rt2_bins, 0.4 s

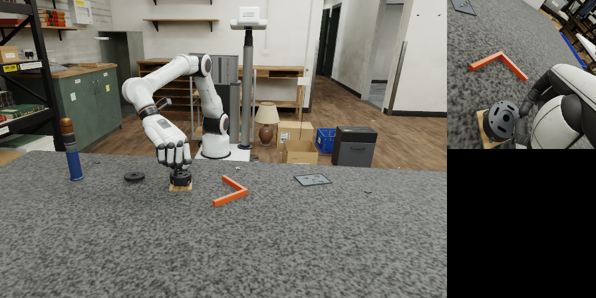R 676 -48 67, 2 3 -100, 55 84 3, 0, tips 24 52 154, 26 81 157, 9 64 89, -14 61 79, -31 59 72. Base. Camera 1521 212 487, -92 -11 -36, -12 99 1

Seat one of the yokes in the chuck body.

0 129 128 126 128 128 128 255 128 128 128 128 128 128 128 128 128 128 128 128 128 128 128 128 128 128
